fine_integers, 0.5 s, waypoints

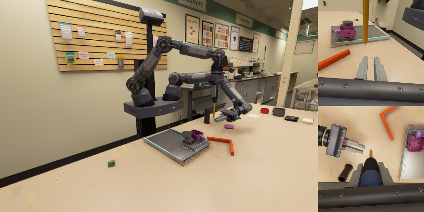R 517 90 1011, 0 0 -100, 10 -100 0, 32. L 515 131 839, -37 -89 -25, -92 38 -1, 13. Base. Camera 990 -696 1163, -78 58 -24, 61 79 -4
51724,8964,101127,31338,1564,-80,3199,51521,13116,83889,10561,-15922,8269,1257,0,0,0

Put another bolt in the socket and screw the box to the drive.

51972,-255,101748,31326,1543,-101,2198,48766,18960,82919,7899,-19696,4868,1257,-4,-4,0
